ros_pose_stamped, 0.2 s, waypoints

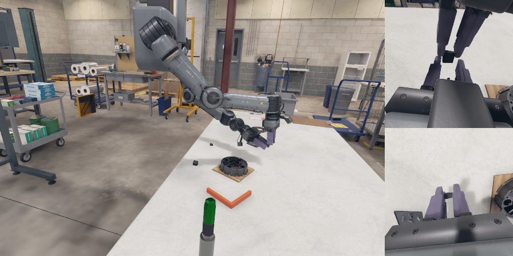R 603 -97 123, 10 -2 -99, -55 -84 -4, 19. L 584 -85 93, 71 -63 -30, -66 -75 0, 31. Base. Camera 282 -1144 549, -9 94 -34, 99 10 4
right_pose: {position: {x: 0.6025, y: -0.0967, z: 0.1228}, orientation: {x: -0.957, y: 0.286, z: -0.051, w: 0.004}}
right_gripper: {position: 0.0194}
left_pose: {position: {x: 0.5836, y: -0.0845, z: 0.0931}, orientation: {x: 0.754, y: -0.287, z: 0.553, w: 0.209}}
left_gripper: {position: 0.0310}
base: {forward: 0.0000, left: 0.0000, turn_left: 0.000}

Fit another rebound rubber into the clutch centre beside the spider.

right_pose: {position: {x: 0.6025, y: -0.0966, z: 0.1228}, orientation: {x: -0.957, y: 0.286, z: -0.051, w: 0.004}}
right_gripper: {position: 0.0114}
left_pose: {position: {x: 0.5804, y: -0.0814, z: 0.0941}, orientation: {x: 0.754, y: -0.288, z: 0.553, w: 0.209}}
base: {forward: 0.0002, left: 0.0000, turn_left: 0.000}
